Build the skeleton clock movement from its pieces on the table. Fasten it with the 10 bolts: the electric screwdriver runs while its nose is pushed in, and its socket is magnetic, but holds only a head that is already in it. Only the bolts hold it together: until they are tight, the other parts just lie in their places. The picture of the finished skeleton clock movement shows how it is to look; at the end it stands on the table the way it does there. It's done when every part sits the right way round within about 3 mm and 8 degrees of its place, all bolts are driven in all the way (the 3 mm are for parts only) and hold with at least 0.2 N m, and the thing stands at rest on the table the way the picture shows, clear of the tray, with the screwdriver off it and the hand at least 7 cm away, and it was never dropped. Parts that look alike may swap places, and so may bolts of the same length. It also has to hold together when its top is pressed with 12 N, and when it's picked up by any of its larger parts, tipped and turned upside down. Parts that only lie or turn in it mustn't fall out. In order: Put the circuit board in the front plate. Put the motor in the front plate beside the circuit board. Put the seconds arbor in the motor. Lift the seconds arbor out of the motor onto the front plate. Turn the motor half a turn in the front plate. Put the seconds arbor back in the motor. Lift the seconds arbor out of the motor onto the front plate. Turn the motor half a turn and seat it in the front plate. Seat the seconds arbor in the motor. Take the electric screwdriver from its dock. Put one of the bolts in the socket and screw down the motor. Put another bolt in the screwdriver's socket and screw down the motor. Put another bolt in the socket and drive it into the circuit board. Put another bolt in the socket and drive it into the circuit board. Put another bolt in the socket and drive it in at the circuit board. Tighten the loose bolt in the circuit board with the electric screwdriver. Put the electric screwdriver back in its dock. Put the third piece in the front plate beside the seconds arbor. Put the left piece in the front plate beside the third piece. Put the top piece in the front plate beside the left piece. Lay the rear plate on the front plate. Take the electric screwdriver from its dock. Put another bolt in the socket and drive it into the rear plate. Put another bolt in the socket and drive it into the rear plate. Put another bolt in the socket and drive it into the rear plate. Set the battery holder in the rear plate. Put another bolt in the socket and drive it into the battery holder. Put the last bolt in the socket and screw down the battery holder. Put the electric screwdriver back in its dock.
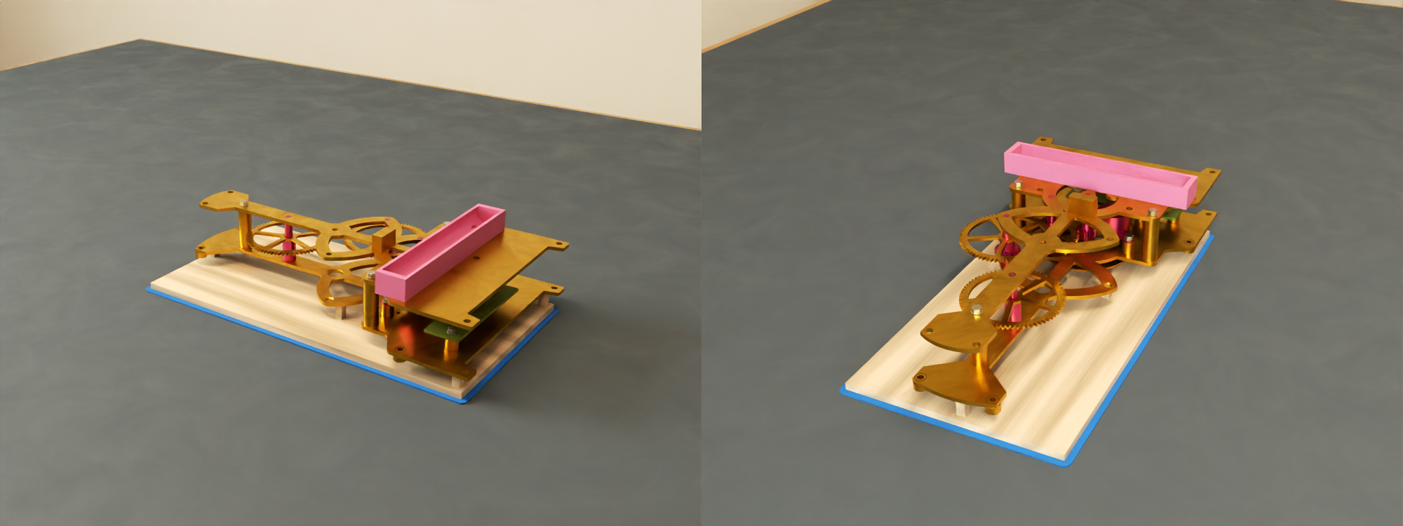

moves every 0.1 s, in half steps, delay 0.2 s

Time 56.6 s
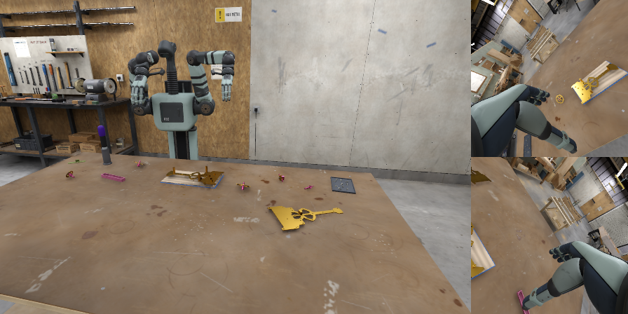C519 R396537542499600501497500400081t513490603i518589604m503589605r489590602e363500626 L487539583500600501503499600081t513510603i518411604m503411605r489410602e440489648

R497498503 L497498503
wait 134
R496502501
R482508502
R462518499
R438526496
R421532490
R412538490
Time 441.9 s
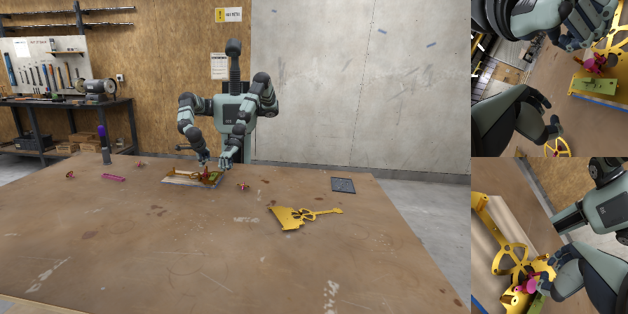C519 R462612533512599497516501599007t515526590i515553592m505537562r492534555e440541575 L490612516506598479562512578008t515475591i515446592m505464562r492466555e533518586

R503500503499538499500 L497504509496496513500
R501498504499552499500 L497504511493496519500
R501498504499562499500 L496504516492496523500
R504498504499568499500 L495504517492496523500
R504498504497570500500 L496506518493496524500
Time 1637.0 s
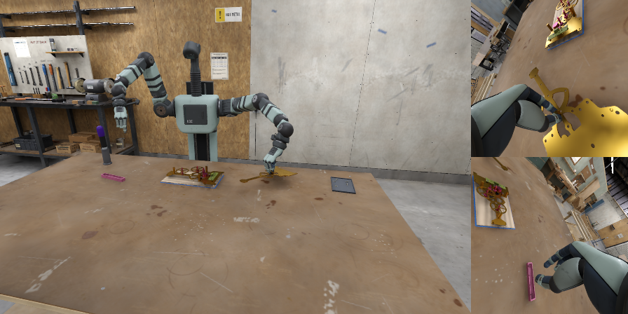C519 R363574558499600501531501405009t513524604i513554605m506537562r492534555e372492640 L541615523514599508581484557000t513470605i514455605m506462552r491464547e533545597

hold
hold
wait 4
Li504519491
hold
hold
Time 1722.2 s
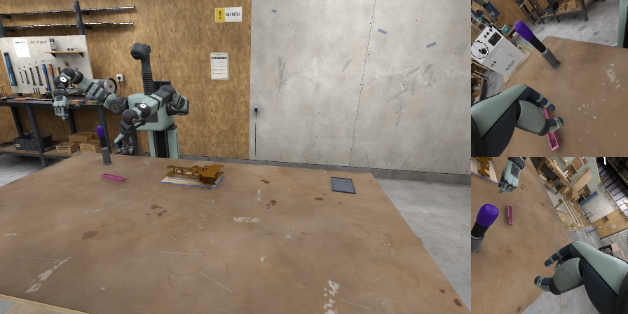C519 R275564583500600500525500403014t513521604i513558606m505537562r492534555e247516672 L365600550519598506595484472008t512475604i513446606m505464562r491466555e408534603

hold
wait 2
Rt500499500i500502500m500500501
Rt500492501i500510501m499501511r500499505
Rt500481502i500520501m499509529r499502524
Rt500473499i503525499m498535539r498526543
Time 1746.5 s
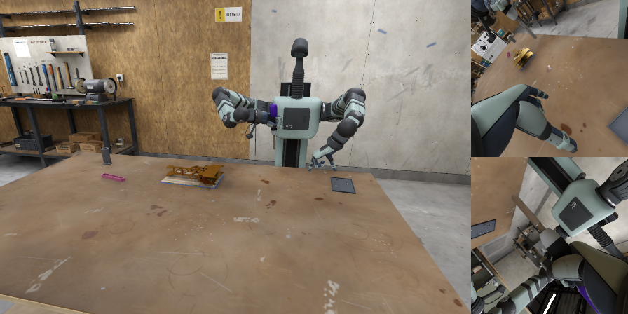C519 R555561528591512460539511591000t530555586i516530559m505530559r492526556e482535585 L589600494519598505593484467060t513510603i513412604m505463562r491466555e635534545

R493510479520520491500 L531500508496462501500t500491498i500512489
R488514469528526488500 L541502512494450503500t499490493i500510489
R485518461532530484500 L548504513492442503500t499490488i500509493
R485522455534534482500 L551506513492438503500t500490489i501509498
R486522456536536482500 L554506513492436503500t500490493i501510500
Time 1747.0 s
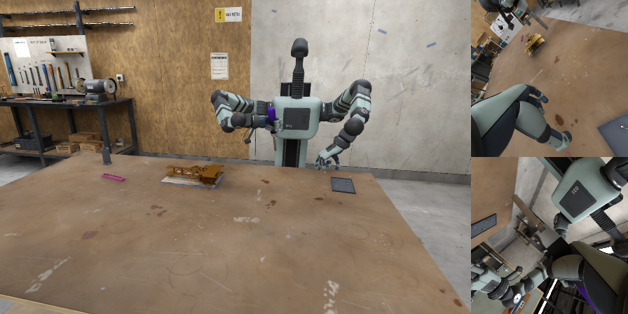C519 R552564520583513446556488582000t530555586i516530559m505530559r492526556e479541585 L598601496515599507599485504036t513496598i513432592m505463562r491466555e645522551

R486522459536534482500 L554504513492436503500t501489496i501511500
R487522462535534484500 L554504513492434503500t501490499i501505500
R488520461535536484500 L553508515493434502500t501491499i501505500
R486520459536536482500r500508483 L553508515493436502500t501492500i501504500
R488518458536534482500 L551506516492436503500t501493500
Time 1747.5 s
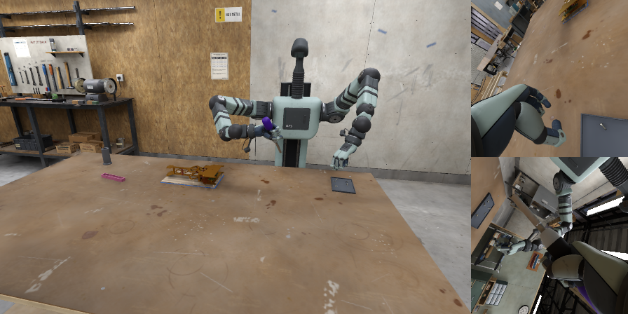C519 R547572506563523425573451547000t530555586i516530559m505530559r492526556e477547586 L613604499507600507574490566013t514480591i515445592m505463562r491466555e656512562

R488516455536534482500 L553506517492434503500t500502499i500502499
R489516456535534484500 L553508517492436503500t500498498i501507497m500500498r500500499e510488518
R489514462531530485500 L544506515493444502500t501493496i502511495m500500497r500500497
R492510470525524488500 L536502512496456501500t501490496i502511495
R494508477520520491500 L528500508497466500500t500503502i499494503m501500500r500500499
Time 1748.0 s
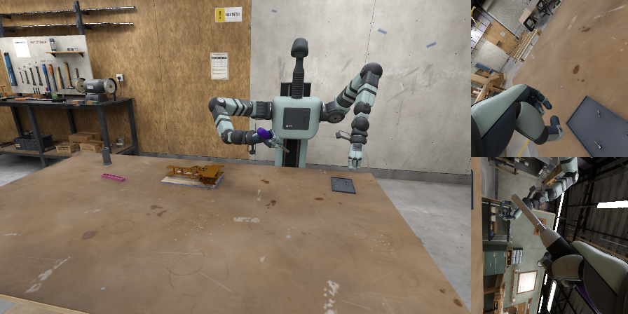C519 R543577494546537419572431509000t530555586i516530559m505530559r492526556e476549585 L625606502501600502531497595003t515474589i516453589m505463560r491466554e660507568

R497504486514514494500 L523500508497474500500t500503503m500500503r500500503
R498500493507508496500 L513500507497486500500
L506498503t500500501i499497501
hold
hold
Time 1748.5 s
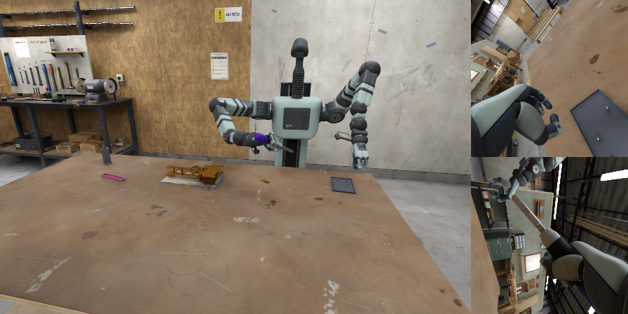C519 R542579490539543419568427494000t530555586i516530559m505530559r492526556e477549585 L630606503500600500512500599005t515473590i515448592m505463562r491466555e659506569

hold
hold
hold
R501496501501500501500
Rt498505497
hold
R501498504
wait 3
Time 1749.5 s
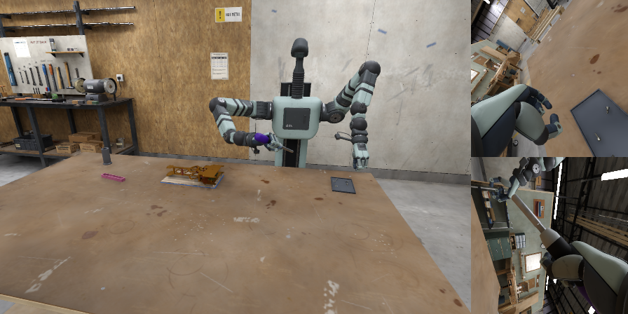C519 R542579490539544419568427494000t530555586i516530559m505530559r492526556e477549585 L630606503500600500512500599005t515474591i515448592m505463562r491466556e659506569

hold
Rt499506496i501508488
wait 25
Rt498506496
hold
hold
hold
hold
hold
hold
hold
hold
hold
hold
hold
hold
hold
hold
hold
hold
hold
hold
hold
hold
hold
L501500504501506501500
Rt499506496i502508487 L500502506503518500500
L500504508504536501500
L500506511507552501500
L500508514509562503500
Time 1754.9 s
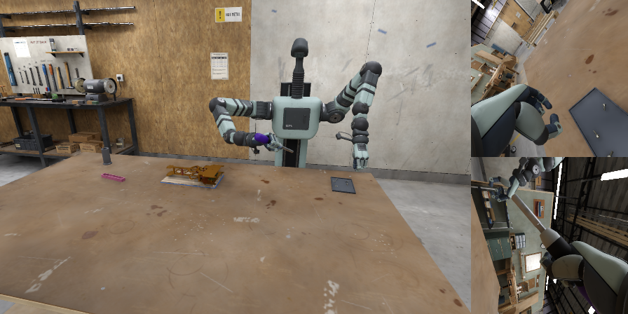C519 R542579490539543419568427494000t530555585i517530559m505530559r492526556e477549585 L629607505500600503531497595005t515474591i515448592m505463562r491466556e663507570

L499510516509566503500
Ri501508487 L499510516509570503500
L499510516509570503500
L499508516509570503500
L498508517509570503500
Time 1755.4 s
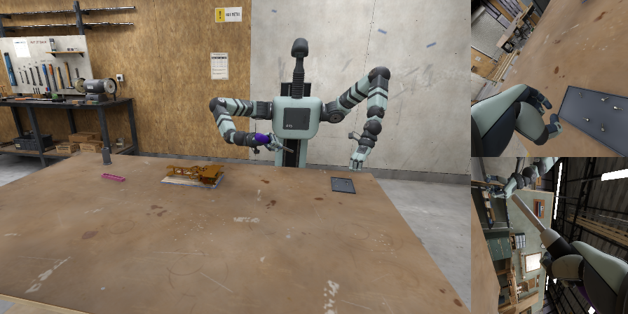C519 R542579490539544419568427494000t530555585i517530559m505530559r492526556e477549585 L629610508503599511581491558005t515474591i515448592m505463562r491466556e671513567

L495510517510570501500
L495510517510570501500
L495510517510570501500
L498510517509568503500
Ri500508487 L498510517509568503500
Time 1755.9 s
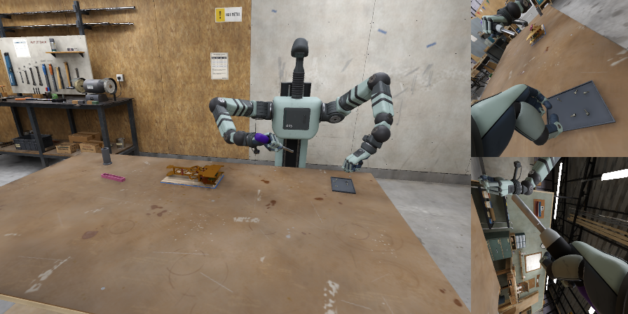C519 R542579490539544419568427494000t530555585i517530559m505530559r492526556e477549585 L628612512510598515599490502005t515474591i515448592m505463562r491466556e665520558

L499508518510570501500
L498508520510570501500
L496510518510570501500
Rt498506496 L496510518510568501500
L495512520510568501500
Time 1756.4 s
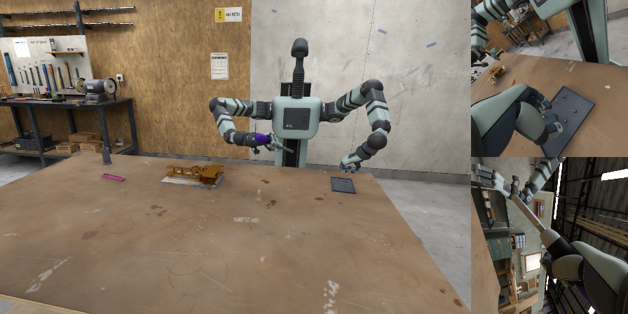C519 R542579490539544419568427494000t530555585i516530559m505530559r492526556e477549585 L628615517519597514576495435005t515474591i515448592m505463562r491466556e652527550

L495510520509568503500
L495508520509570503500
Ri501508488 L498512520509562503500
L499516516507548501500
L500522511504530499500
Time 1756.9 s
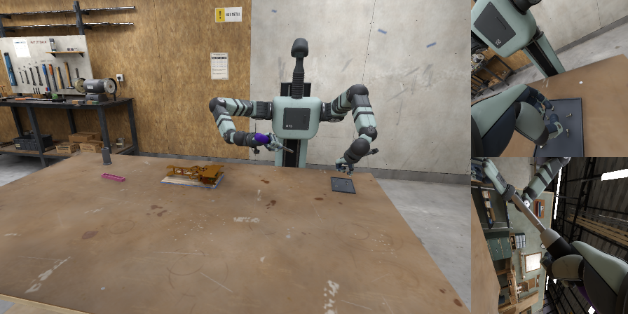C519 R542579490539543419568427494000t530555585i516530559m505530559r492526556e477549585 L627618521524597509529502404005t515474591i515448592m505463562r491466556e634531546

L501526504501514499500
L503522503
hold
L503502503
hold
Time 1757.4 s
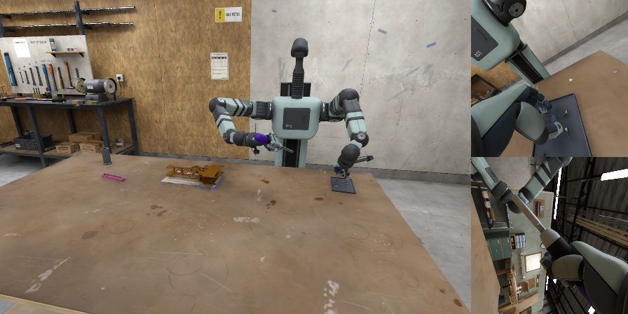C519 R542579490539543419568427494000t530555585i516530559m505530559r492526556e477549585 L627624522525596508515504401005t515474591i515448592m505463562r491466556e628535546

hold
hold
Ri502508488
Rr499508483
hold
hold
hold
Rr500508483
hold
hold
Ri501508488
hold
hold
hold
Rt498507496
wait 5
Rt498506496
hold
hold
hold
L504500501
L507504501499498501500
L513510501500496503500
Ri501508487 L518514504501496501500
L517518502500496500500
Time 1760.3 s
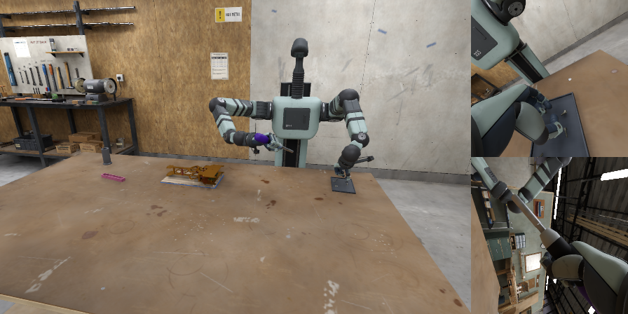C519 R541579490539543419568427494000t530555585i517530559m505530559r492526556e477549585 L628625522524597508516504401005t515474591i515448592m505463562r491466556e629536545

L509518503
L503514503
hold
hold
hold
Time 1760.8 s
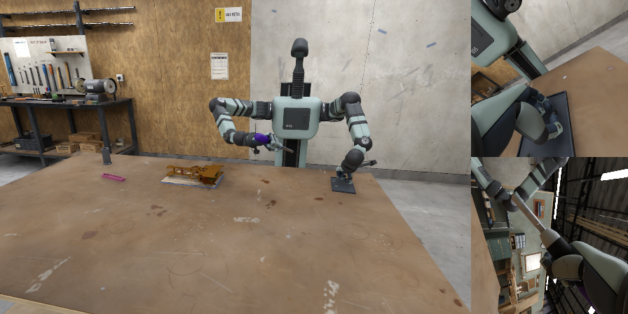C519 R542579490539544419568427494000t530555585i517530559m505530559r492526556e477549585 L630629522524597508518504402005t515474591i515448592m505463562r491466556e630538544

hold
L503500503
Rr500508483 L503500506
hold
L501498504
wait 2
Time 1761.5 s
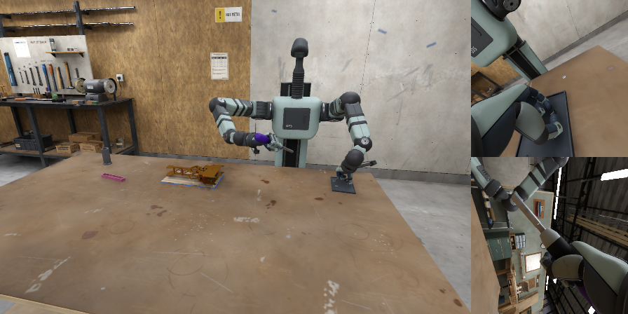C519 R542579490539543419568427494000t530555585i517530559m505530559r492526556e477549585 L630629522524597508518504402005t515474591i515448592m505463562r491466556e629538544

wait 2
L501500501
L503504503
Rt499505497 L501504504
L500504503
hold
L501502501
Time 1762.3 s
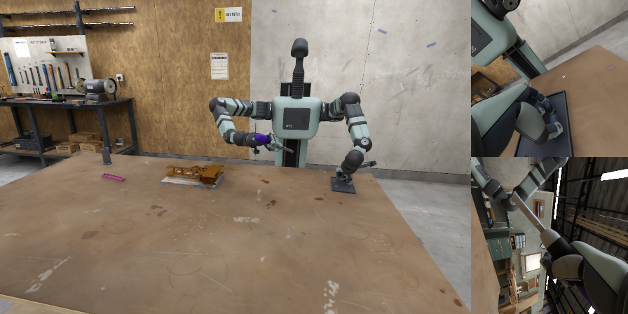C519 R542579490539543419568427494000t530555586i517530559m505530559r492526556e477549585 L630630522524597508518504402005t515473590i515448592m505463562r491466556e629538544

hold
hold
L501500504
Rm501507486 Lt499501501
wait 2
Rt498505497
Lt499497500i500504500
Lt500495500i501505500
Li501505500
Li501505500
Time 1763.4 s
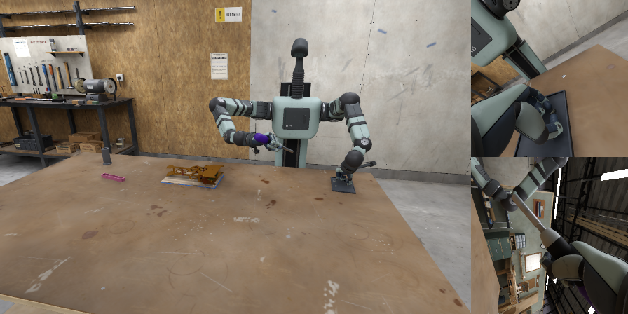C519 R542579490539543419568427494000t530555586i517530559m505530559r492526556e477549585 L630630522524597508518504402002t515471590i515450592m505463562r491466556e629539544

Lt499498500i500505499
Lt499498500i500505499
Lt500502500i500501500
Rm500506485 Lt500499499i500502499m500500499r500500499
Ri500508488 Lt501497498i501503498m500500497r500500497
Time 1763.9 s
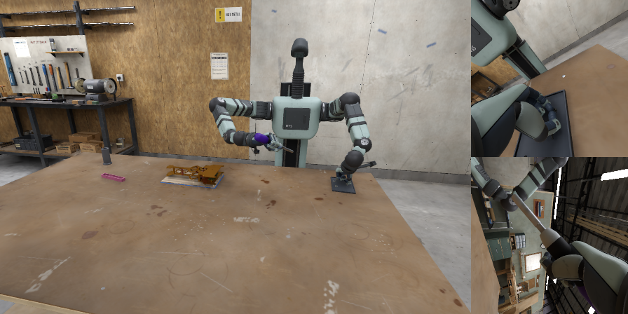C519 R542579490539543419568427494000t530555586i517530559m505530559r492526556e477549585 L630630522524597508518504402000t514468590i516456592m505463562r491466556e629539544

Li501504498
Lm500500497
L503500503t500496499m500500497r500500498
Ri501508488 Li500504498r500500498
Lm500500497r500500498
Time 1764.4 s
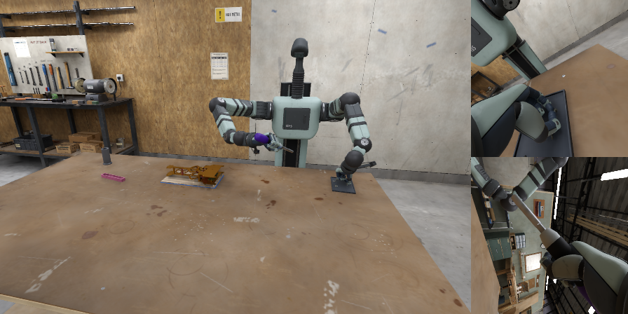C519 R542579490539543419568427494000t530555586i516530559m505530559r492526556e477549585 L630630522524597508518504402000t515468590i516457591m505463558r491466552e629539544

L501502501r500500498
Lm500500498r500500498
Lm500500498r500499498
Lr500499498
Lm500499498
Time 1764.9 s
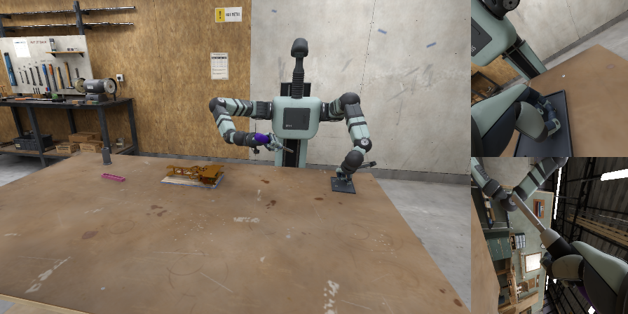C519 R542579490539543419568427494000t530555586i516530559m505530559r492526556e477549585 L630630522524597508518504402000t515467590i516457592m505463554r491466548e629539544

Lr500499499
hold
Lt501494497i502506496
Ri502508488 L501498504t501493497i502508495m500500501
L501496504r500500501
L501494501t501491496i499508495m500500502
Lt502491495i502509494
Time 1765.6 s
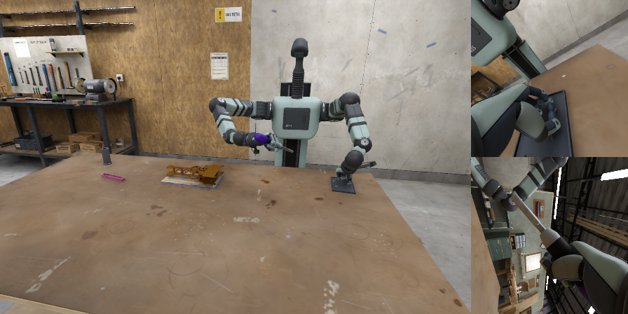C519 R542579490539544419568427494000t530555586i517530559m505530559r492526556e477549585 L630630523524597508518504402000t514468590i516457592m505462553r491465548e629538544

Lt502490494i502510493
hold
Lt502489493i502511492m500500499r500500499
hold
Ri501508488 Lt502488493i502512491r500499499
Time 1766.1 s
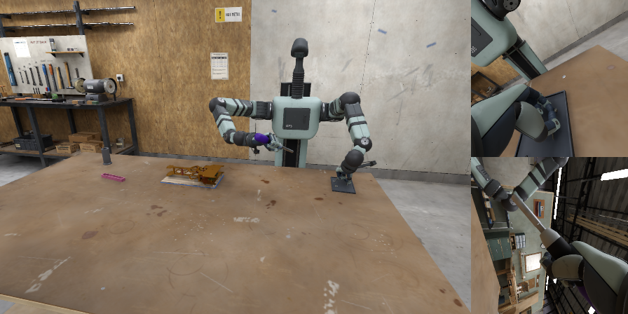C519 R542579490539543419568427494000t530555586i517530559m505530559r492526556e477549585 L630629522524597508518504402000t515467590i516457592m505462554r491465548e629538544

Rt498506496 Lm500500499
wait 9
Rt498505497
hold
hold
hold
hold
hold
hold
hold
hold
Rm500507486
hold
hold
hold
hold
hold
hold
hold
Rt499505497
hold
Lt503488493
hold
hold
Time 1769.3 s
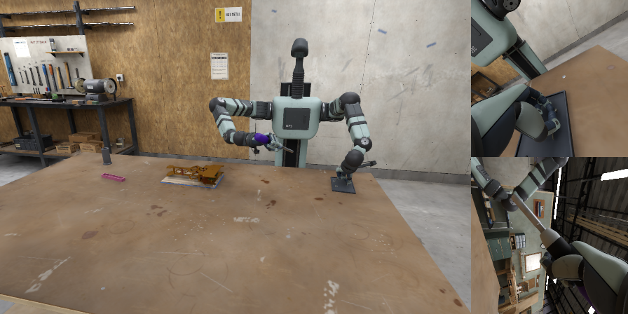C519 R542579490539543419568427494000t530555586i517530559m504530559r492526556e477549585 L630629522524597508518504402000t515467590i516457592m505462553r491464547e629538544

Li502512492
Rt498505497
hold
Ri500508488 L503492503
R503498503 L503482503
R504498504 L500478503501498501500
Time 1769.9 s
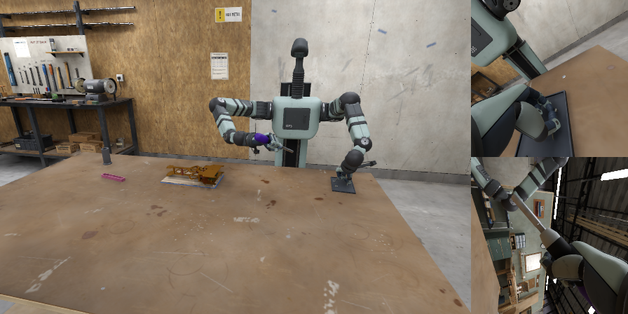C519 R542579490539543419568427494000t530555586i517530559m504530559r492526556e477549585 L630629522524597508518504402000t515467590i516457592m505462553r491464547e629538544

R507498504i501508488 L500482503503492500500
R509500503 L501488501504486499500
R511502503 L500492500504482499500
R514504503 L499496501504478499500
R516502504m501506485 L499496501504476499500
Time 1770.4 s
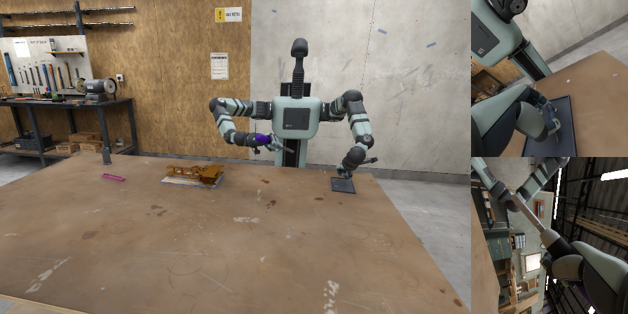C519 R543580490539543419568427494000t530555586i516530559m504530559r492526556e477549584 L630625522524596513527506404000t515467590i516457592m505462553r491464547e634537544

R514502505 L497496500506476500500
R513502504 L497496500506476500500
R513504504 L500496500506474497500
R514502503 L499496501506474497500
R516502504 L497496500507474498500
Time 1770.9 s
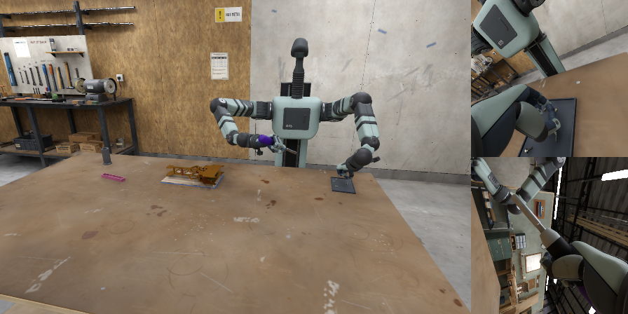C519 R546582490539543419568427494000t530555586i516530559m505530559r492526556e479549582 L629624522521595523548510413000t515467590i516457592m505462553r491464547e644539543

R516502504i502508488r499508484 L497496500506474500500
R513504504 L497496500504474499500
R513504504 L497496500506476497500
R513502504 L496496501507476498500
R516502504 L497496500507474498500
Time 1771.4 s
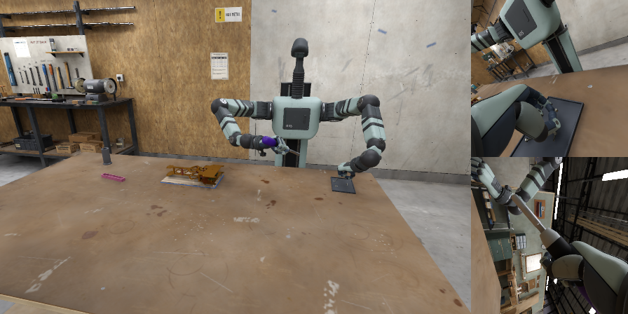C519 R550583490539543419568427494000t530555586i517530559m505530559r492526556e480550581 L628623522517593532566513426000t515467590i516457592m505462553r491464547e653542543

R516502504 L499496501506474497500
R514502503i501508488 L499496501507476496500
R511502503 L497496500508476497500
R511502503 L497498500510476496500
R514502503 L497496500511478494500
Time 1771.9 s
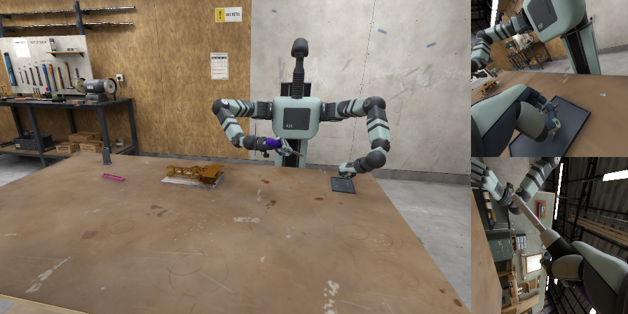C519 R554584491539543419568427494000t530555586i517530559m505530559r492526556e482550579 L627622522511590542582516445000t515467590i516457592m505462553r491464547e660544544

R516502504 L499496501511478494500
R514504505r500508483 L499496501511476494500
R513502504m500507486 L499496501511476494500
R514502503 L497494500511478494500
R514502503 L499496501511478494500
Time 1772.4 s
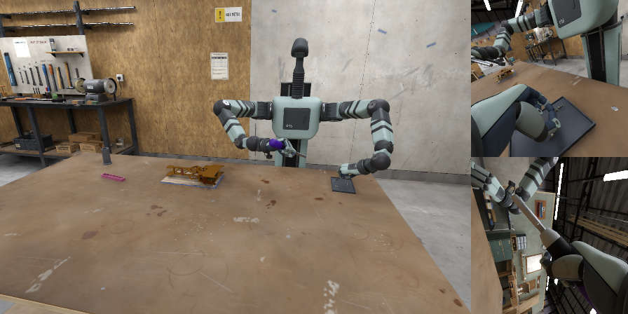C519 R557586491539544419568427494000t530555586i517530559m505530559r492526556e483551577 L626622521505585553593516466000t515467590i516457592m505462553r491464547e665547545

R514502503 L499496501511478494500
R513502504 L497496503511476494500
R513502504 L494496503510476493500
R513502504 L496496501511478494500
R513502504 L497496500511478494500
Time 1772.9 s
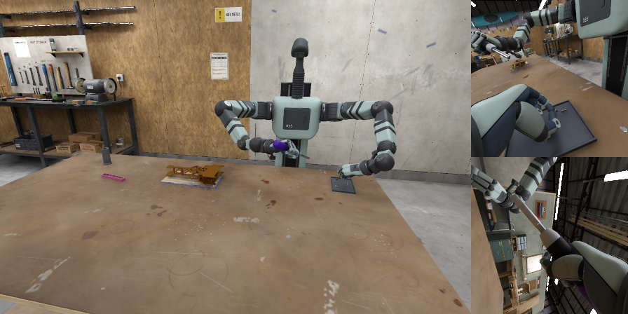C519 R561587491539543419568427494000t530555586i517530559m505530559r492526556e485552575 L625621522497578563599512490000t515467590i516457592m505462553r491464547e671549547

R513502504 L497496500511478494500
R513502504 L499494501511476494500t502487492
R514502505 L499496501511476494500
R514502505 L499496501510478493500
R514502505 L497496503511478491500
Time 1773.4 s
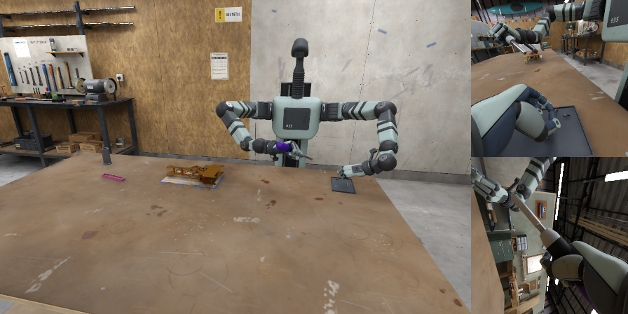C519 R564589491539544419568427494000t530555586i517530559m505530559r492526556e487553573 L624620521488572569599507511000t515467590i516457592m505462553r491464547e676550550

R513502504 L496494501513478493500
R511504503 L494494500511478494500
R511504503 L497496500511478494500
R511504503 L496496501511478494500
R511504503r500508484 L496496501513478493500
